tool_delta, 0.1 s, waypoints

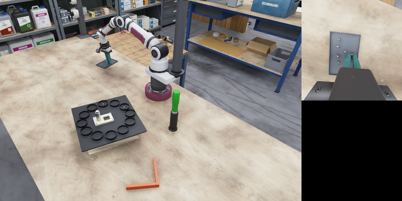R -316 793 1511, 9 99 13, 82 0 -57, 6. Camera 810, 0 61 79, 100 -1 0

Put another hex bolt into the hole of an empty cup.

R492511486500500500499
